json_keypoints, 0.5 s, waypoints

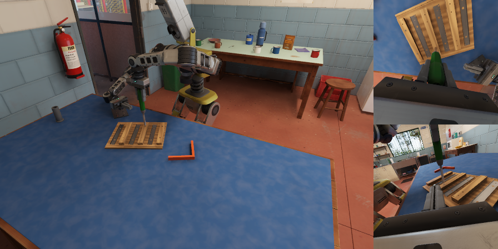R 409 -130 95, -17 98 -5, 99 17 0, 2. L 410 24 211, 0 1 -100, 21 -98 -1, 28. Base. Camera 977 959 734, -59 -60 -55, -71 70 -1
{"right": {"points": [429.1, -248.0, 101.4, 398.1, -131.7, 95.5, 419.6, -128.0, 95.5]}, "left": {"points": [409.7, 22.3, 331.3, 415.3, 0.3, 211.0, 405.1, 47.0, 211.5]}, "base": [0.0, 0.0, 0.000]}

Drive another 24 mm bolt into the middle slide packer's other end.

{"right": {"points": [428.9, -248.0, 101.5, 398.8, -131.6, 95.6, 418.5, -128.2, 95.6]}, "left": {"points": [408.8, -32.7, 382.1, 411.3, -41.4, 262.0, 407.3, -21.8, 262.2]}}
